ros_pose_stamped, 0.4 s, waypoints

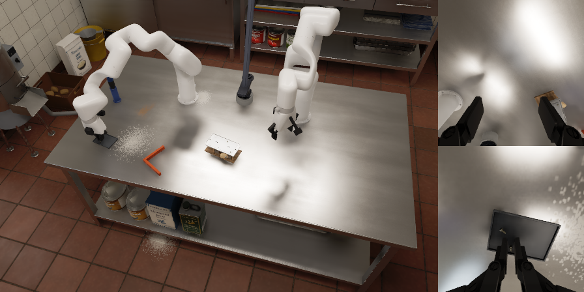R 502 -670 801, -10 -2 -99, -3 100 -2, 11. L 400 271 971, 0 0 -100, 77 -64 0, 84. Camera 1519 353 2156, -62 -22 -76, -28 96 -4
right_pose: {position: {x: 0.5024, y: -0.6699, z: 0.8009}, orientation: {x: 0.016, y: -0.998, z: 0.010, w: 0.052}}
right_gripper: {position: 0.0113}
left_pose: {position: {x: 0.3998, y: 0.2712, z: 0.9710}, orientation: {x: -0.907, y: -0.422, z: -0.001, w: 0.001}}
left_gripper: {position: 0.0844}

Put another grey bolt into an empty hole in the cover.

right_pose: {position: {x: 0.5023, y: -0.6704, z: 0.7935}, orientation: {x: 0.016, y: -0.998, z: 0.009, w: 0.053}}
left_pose: {position: {x: 0.3999, y: 0.2711, z: 0.9709}, orientation: {x: -0.907, y: -0.422, z: -0.001, w: 0.001}}
